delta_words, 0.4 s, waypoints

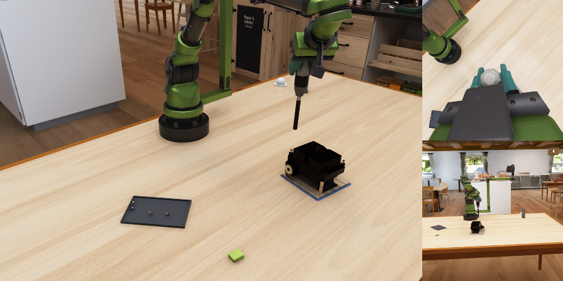R 228 272 883, -6 74 67, 100 0 8, 35. Camera 553, 0 48 88, 100 0 0

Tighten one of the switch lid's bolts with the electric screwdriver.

R left 16 down 20 near 56 tipaway 0 close 35
